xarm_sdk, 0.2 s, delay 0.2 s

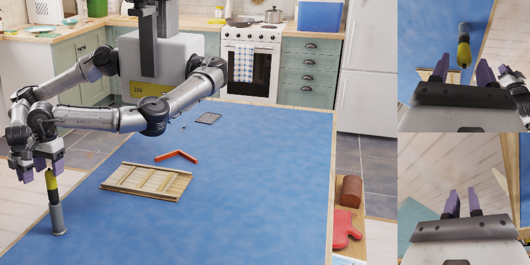R 480 -330 80, 0 0 -100, 26 96 0, 21. L 610 -88 236, -1 -1 -100, -1 -100 1, 56. Base. Camera 1513 772 877, -85 -34 -41, -38 93 0
right.set_servo_cartesian([479.8, -330.2, 80.3, -179.8, -0.1, 164.7])
right.set_gripper_position(187)
left.set_servo_cartesian([609.8, -87.6, 236.3, 179.6, 0.3, -0.6])
left.set_gripper_position(506)
base.move(0.0, 0.0, 0.0)

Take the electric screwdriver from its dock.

right.set_servo_cartesian([479.9, -330.1, 80.3, -179.8, -0.1, 164.7])
left.set_servo_cartesian([611.5, -87.9, 194.8, 179.5, 0.2, -0.5])
base.move(-0.2, 0.0, 0.0)
